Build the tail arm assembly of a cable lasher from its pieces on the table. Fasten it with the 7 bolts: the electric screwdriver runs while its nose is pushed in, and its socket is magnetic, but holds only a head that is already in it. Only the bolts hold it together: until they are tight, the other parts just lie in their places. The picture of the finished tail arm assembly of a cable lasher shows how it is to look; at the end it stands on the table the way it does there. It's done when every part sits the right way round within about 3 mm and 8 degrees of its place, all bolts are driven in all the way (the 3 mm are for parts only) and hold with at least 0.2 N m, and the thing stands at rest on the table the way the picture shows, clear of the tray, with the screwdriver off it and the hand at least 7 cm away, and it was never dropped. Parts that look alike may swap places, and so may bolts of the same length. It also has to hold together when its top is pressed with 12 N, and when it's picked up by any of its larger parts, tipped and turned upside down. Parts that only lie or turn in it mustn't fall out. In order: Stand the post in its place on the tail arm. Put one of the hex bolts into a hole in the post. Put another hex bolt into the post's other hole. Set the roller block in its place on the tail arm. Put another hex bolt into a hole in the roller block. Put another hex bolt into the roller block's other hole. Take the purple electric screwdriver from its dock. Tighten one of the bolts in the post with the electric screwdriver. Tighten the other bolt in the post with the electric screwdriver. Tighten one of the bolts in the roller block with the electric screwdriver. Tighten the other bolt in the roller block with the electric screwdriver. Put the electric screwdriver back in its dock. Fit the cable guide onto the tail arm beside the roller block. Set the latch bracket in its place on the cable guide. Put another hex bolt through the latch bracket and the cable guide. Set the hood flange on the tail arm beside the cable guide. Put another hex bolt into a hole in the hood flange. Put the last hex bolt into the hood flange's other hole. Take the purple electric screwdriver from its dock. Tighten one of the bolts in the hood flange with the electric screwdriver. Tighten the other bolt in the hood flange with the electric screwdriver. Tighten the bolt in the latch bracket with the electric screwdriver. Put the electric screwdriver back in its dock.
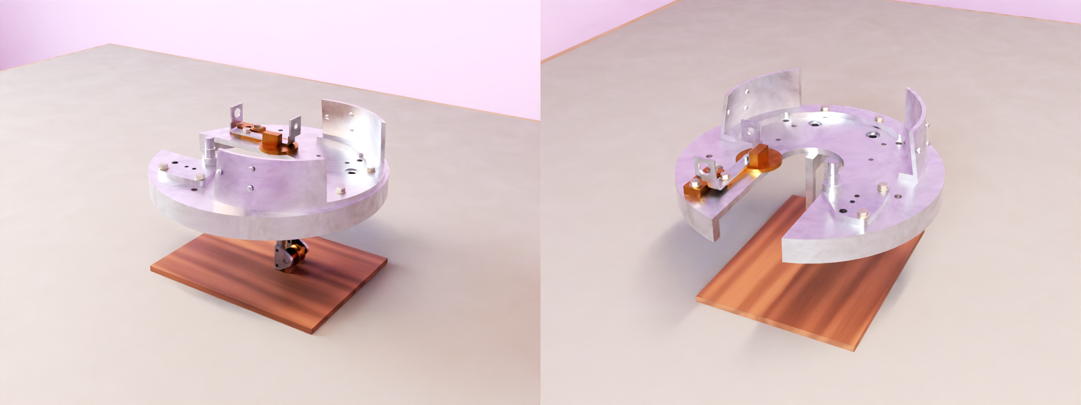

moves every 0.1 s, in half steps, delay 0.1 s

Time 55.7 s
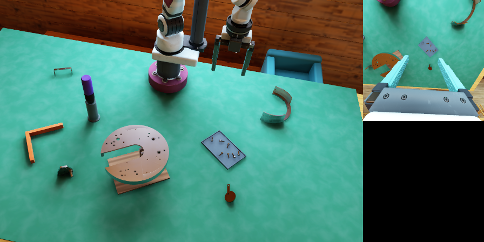C551 R548674444500600500598500482080

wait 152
R496498498500498500460
R489494495500492500460
R479496491498484501460
R467504484497478502460
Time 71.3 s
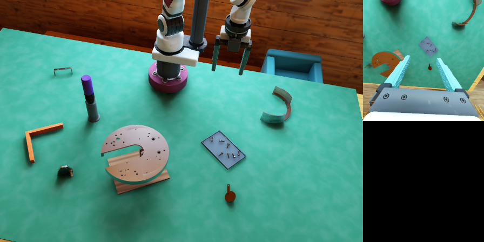C551 R546674443500600500599500488057

R456514480497472502461
R451520476497466502500
R447526474498464504500
R446528472498464504500
